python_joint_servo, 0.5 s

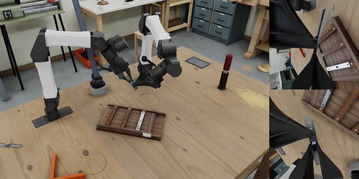R joints 65 1 96 53 85 -101, 258 55 185, 12 48 -87, -18 -85 -50, 14. L joints 19 8 101 61 34 12, 290 65 178, -18 -82 -55, 13 53 -84, 2. Camera 1027 -464 782, -67 47 -58, 59 81 -2
right.servo_j([1.128, 0.022, 1.680, 0.927, 1.476, -1.770])
right.gripper.move(0.014)
left.servo_j([0.334, 0.142, 1.756, 1.066, 0.587, 0.202])
left.gripper.move(0.002)

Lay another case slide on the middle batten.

right.servo_j([1.129, 0.023, 1.677, 0.934, 1.478, -1.770])
right.gripper.move(0.004)
left.gripper.move(0.000)
